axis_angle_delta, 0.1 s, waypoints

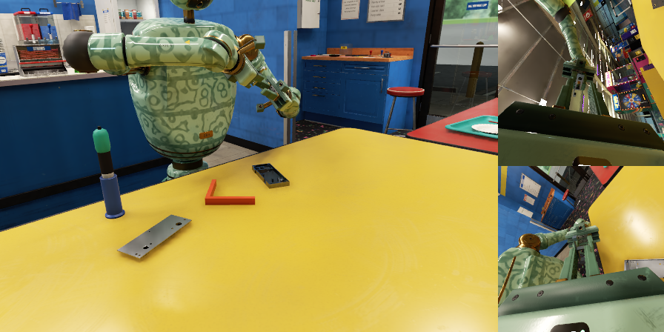R 456 -9 312, -30 89 -34, 76 1 -65, 14. L 421 38 270, 29 -90 33, 77 1 -64, 29. Base. Camera 1205 -682 411, -72 61 -35, 65 76 -3

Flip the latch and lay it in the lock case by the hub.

right position: 0.0 0.0 0.0; rotation: 0.72 -0.70 -0.01 0.8; gripper: 0.7
left rotation: 0.83 -0.36 0.43 0.5
base: 0.0 0.0 0.0
